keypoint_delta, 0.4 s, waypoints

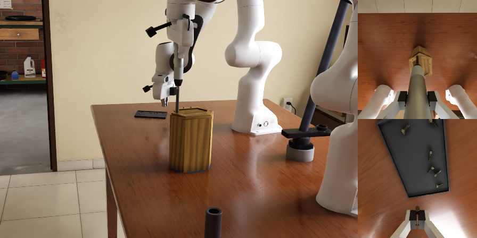R -49 561 2080, 2 100 -9, 34 8 94, 2. L 7 225 1463, -1 100 0, -25 0 97, 31. Camera 626, 1 29 96, 100 -3 0

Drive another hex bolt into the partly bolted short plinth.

R499470475499491462524495455 L501504499503500492498500511
